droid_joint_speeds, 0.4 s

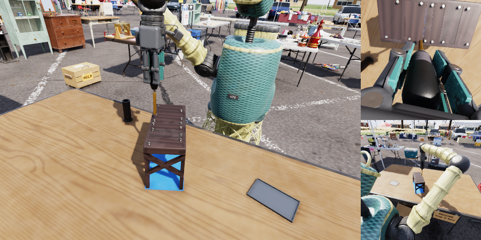R joints 143 32 53 90 -48 -89 118, 738 -173 352, 0 -1 -100, 97 24 -1, 33. Torso joints 436. Base. Camera 1244 162 564, -77 -36 -53, -45 89 5

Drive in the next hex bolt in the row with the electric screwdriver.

[-0.04, -0.04, -0.01, -0.05, 0.00, 0.02, -0.02, 0.79, 0.000, 0.000, 0.000, 0.000]
